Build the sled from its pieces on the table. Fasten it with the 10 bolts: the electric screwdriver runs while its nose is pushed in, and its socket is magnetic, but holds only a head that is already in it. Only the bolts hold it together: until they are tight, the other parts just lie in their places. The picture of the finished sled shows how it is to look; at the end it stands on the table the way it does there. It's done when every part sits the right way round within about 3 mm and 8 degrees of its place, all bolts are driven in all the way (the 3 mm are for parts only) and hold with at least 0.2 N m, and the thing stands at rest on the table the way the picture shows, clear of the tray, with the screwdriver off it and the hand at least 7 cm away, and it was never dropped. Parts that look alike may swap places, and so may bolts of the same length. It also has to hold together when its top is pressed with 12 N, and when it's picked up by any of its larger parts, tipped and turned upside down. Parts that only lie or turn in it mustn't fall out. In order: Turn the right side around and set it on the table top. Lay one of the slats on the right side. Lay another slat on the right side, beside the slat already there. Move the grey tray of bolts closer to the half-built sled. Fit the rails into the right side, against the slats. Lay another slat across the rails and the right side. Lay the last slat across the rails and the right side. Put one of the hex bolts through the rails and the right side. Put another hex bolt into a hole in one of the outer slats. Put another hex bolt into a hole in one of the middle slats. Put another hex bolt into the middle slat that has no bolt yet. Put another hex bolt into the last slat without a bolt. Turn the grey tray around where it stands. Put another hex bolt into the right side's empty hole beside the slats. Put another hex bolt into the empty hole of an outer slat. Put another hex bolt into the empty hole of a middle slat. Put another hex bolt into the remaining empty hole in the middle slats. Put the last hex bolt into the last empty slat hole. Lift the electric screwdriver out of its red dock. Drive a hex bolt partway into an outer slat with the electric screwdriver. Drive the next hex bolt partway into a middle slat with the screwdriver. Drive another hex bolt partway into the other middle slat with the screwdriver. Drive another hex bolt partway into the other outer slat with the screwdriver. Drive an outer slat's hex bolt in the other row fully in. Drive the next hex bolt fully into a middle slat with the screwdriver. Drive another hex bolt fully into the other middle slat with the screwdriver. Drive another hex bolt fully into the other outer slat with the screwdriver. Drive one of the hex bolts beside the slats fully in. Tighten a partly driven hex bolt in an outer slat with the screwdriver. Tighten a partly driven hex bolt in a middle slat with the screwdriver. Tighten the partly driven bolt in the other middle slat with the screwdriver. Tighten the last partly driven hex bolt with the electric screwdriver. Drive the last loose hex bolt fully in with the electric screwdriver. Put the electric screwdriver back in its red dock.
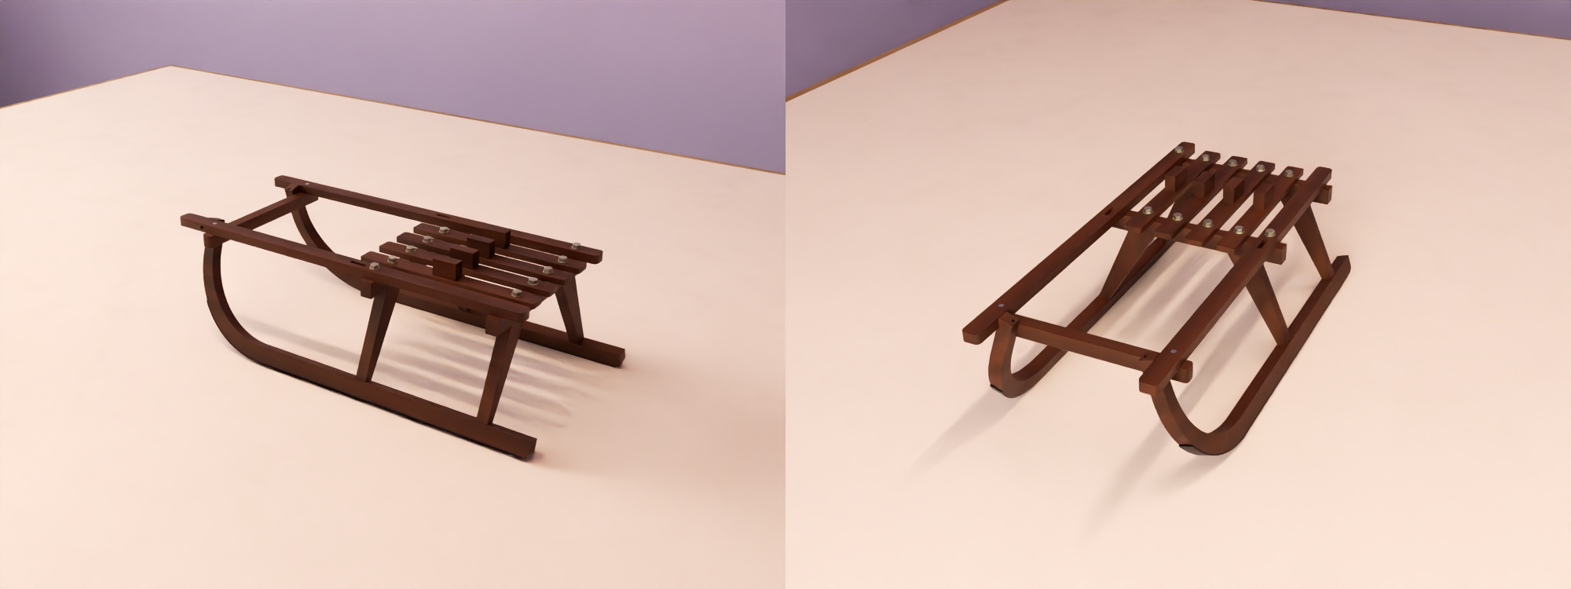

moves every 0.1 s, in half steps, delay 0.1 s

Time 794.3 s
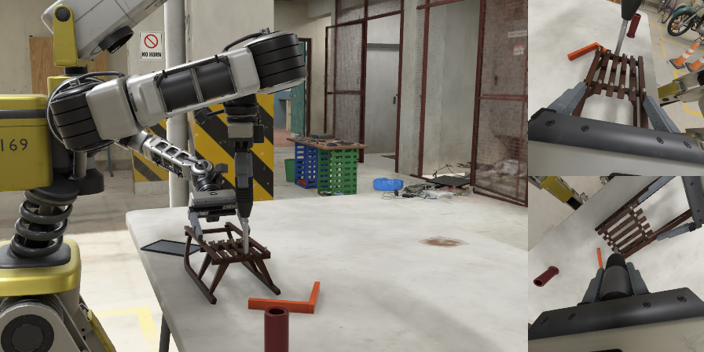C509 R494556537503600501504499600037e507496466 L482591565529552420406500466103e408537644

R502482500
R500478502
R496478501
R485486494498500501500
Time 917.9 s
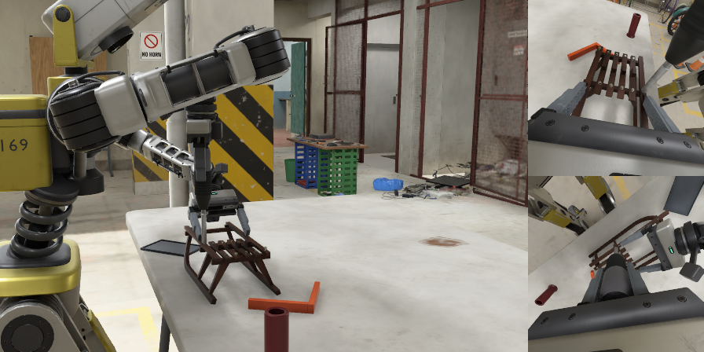C509 R471556555501600500504500600037e502493490 L482591565529552420406500466103e408537644

hold
R502506500
R502510500
R500510498
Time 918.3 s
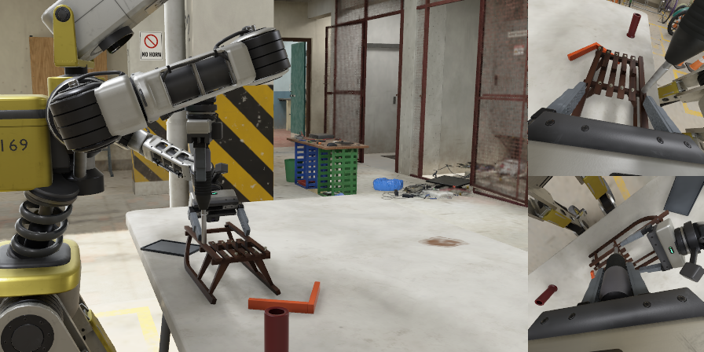C509 R471556555500600500504500600037e502493490 L482591565529552420406500466103e408537644

R500508498
hold
R502508500
hold
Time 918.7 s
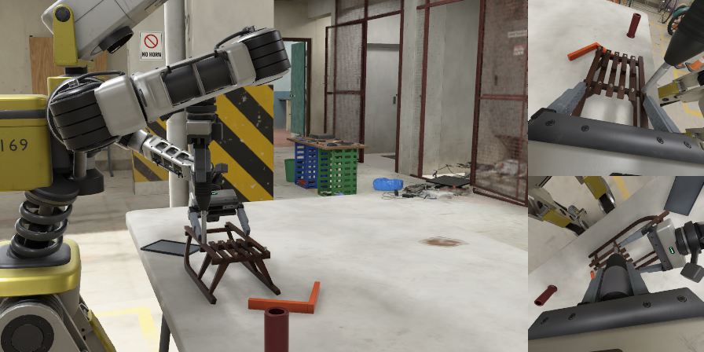C509 R471556555501600500504500600037e502493490 L482591565529552420406500466103e408537644

R500508500
hold
hold
hold
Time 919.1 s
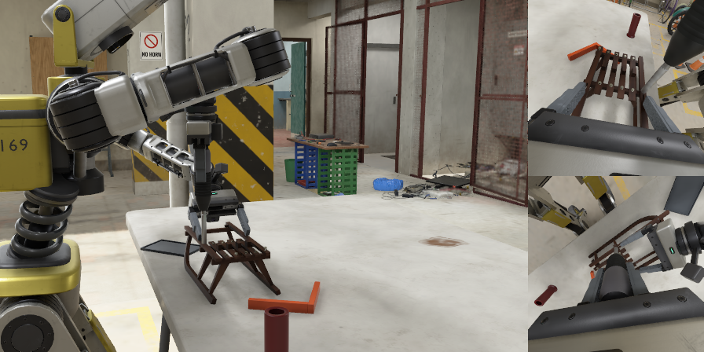C509 R471556555501600500504500600037e502493490 L482591565529552420406500466103e408537644

hold
R502508500
hold
hold
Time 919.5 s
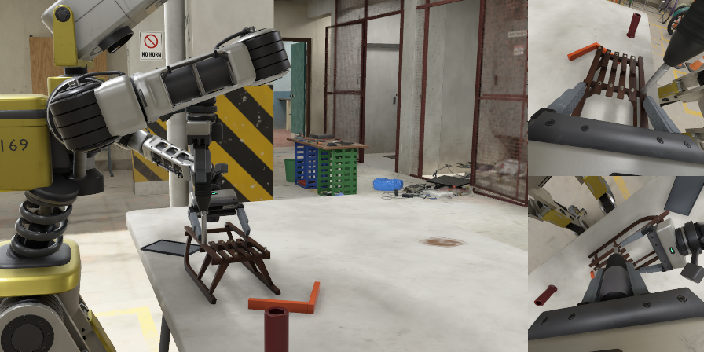C509 R471557555500600500504500600037e502493490 L482591565529552420406500466103e408537644

R500508500
hold
hold
R500508498
